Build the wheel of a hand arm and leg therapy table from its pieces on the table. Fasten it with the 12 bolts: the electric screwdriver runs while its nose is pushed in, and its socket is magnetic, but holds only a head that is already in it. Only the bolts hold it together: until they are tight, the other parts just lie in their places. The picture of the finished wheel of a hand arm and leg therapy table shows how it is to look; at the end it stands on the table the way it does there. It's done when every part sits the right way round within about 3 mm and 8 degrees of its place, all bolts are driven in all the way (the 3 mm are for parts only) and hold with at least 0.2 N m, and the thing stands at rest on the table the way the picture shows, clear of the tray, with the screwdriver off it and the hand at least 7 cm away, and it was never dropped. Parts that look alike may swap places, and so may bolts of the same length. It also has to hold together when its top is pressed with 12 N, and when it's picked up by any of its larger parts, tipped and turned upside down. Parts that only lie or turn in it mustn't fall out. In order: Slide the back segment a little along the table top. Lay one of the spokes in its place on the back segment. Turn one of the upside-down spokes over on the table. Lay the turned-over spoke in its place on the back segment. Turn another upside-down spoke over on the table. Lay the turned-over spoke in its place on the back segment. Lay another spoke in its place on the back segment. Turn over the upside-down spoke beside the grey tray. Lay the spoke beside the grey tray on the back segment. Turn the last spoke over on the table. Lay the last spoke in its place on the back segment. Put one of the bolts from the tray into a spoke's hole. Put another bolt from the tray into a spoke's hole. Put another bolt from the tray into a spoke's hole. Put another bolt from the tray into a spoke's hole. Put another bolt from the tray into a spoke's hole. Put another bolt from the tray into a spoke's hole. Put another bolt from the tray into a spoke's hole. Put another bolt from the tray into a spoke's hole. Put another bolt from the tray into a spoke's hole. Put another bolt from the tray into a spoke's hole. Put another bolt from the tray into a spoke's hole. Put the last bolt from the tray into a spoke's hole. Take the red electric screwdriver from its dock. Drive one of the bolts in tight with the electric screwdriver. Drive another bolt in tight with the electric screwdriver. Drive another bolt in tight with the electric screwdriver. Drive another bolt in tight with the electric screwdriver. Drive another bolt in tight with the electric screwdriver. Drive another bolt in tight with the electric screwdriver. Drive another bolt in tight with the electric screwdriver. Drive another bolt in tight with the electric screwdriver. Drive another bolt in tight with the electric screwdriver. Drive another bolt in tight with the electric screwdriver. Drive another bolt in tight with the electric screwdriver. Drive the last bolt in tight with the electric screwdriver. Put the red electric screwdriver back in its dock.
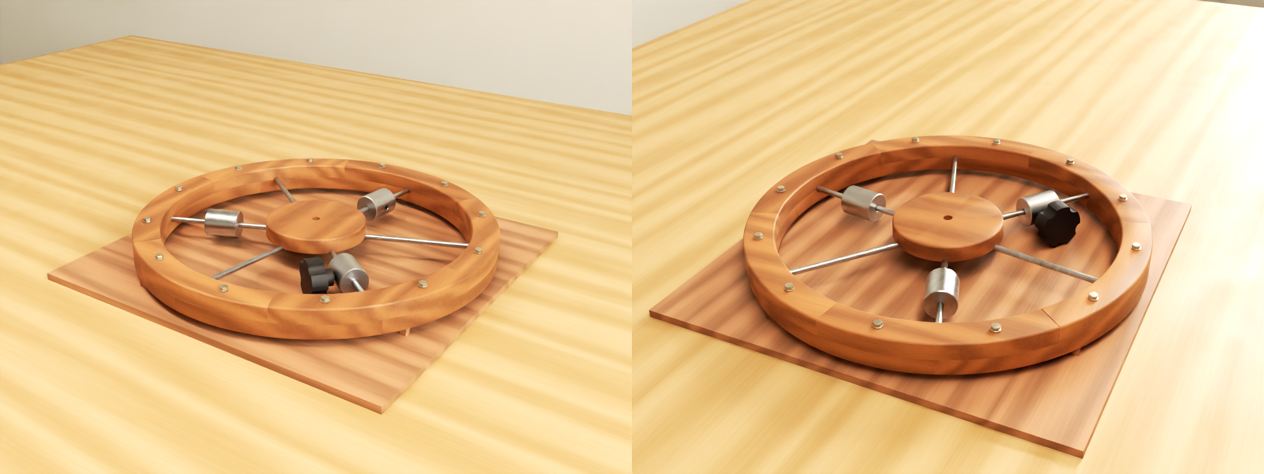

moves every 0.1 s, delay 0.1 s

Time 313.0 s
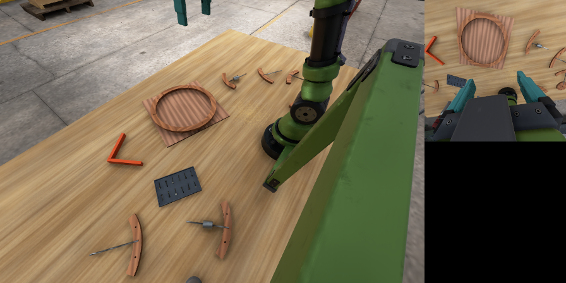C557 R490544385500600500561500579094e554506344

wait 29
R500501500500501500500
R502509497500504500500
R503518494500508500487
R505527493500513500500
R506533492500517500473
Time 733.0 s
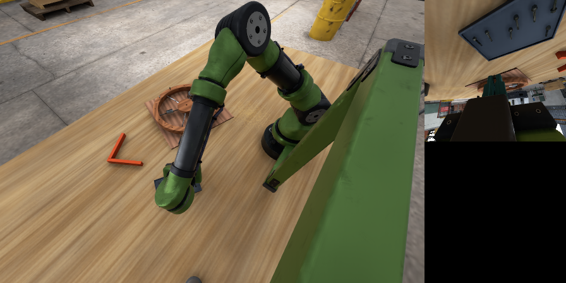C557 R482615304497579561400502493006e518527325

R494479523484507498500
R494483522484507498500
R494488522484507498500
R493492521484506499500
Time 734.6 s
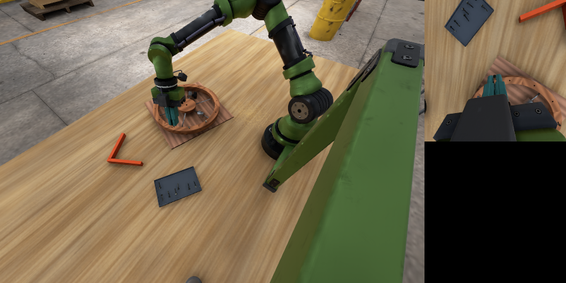C557 R466609340496593462404507526006e539533381

R490505519485507505500
R490511517486506505500e509530526
R491518514488505504500
R494520509492503503500
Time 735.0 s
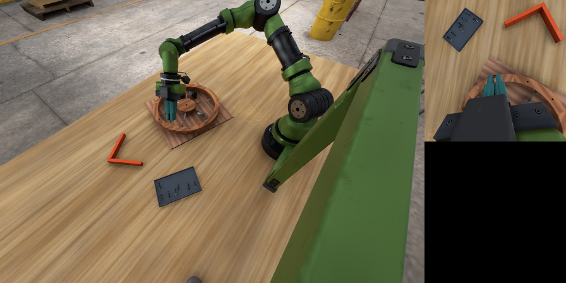C557 R462614346487584447406506533006e543545392

R498518504
R499511502
R500504500
hold
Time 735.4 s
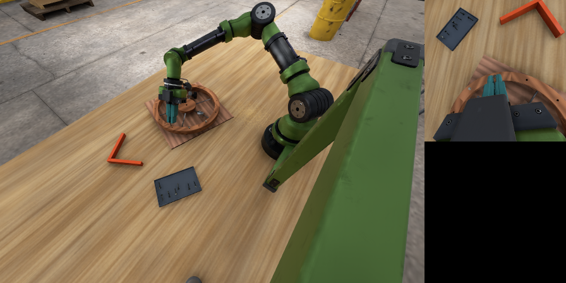C557 R461619347486582445406506533006e543549394

R500500500
hold
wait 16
R500503500499500498500
R501506499499500497500
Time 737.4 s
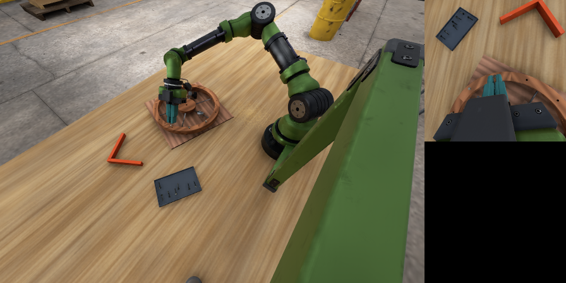C557 R461620347487582444406508533006e542550394

R501508499499500497500e494501497
hold
R500501500500500499500
hold
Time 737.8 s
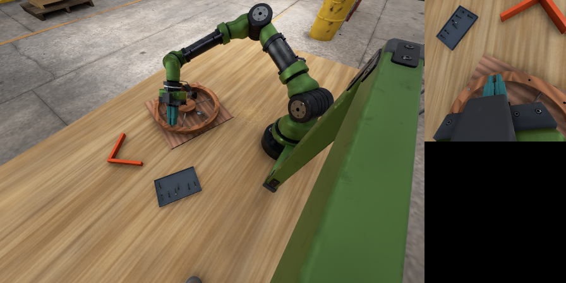C557 R462621347489582444406510533006e540550393

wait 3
R500501500
R500502500
R501502500
R501502500
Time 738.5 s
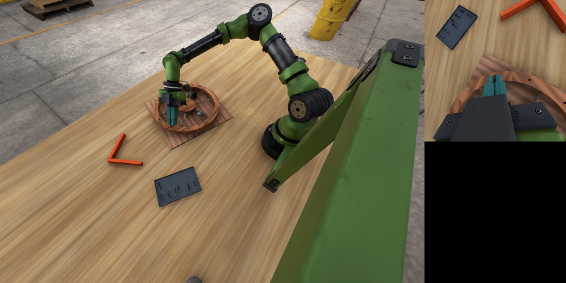C557 R462622347489582444406511533006e540550393

R500502500
R500502500
R499502500500500500507
hold
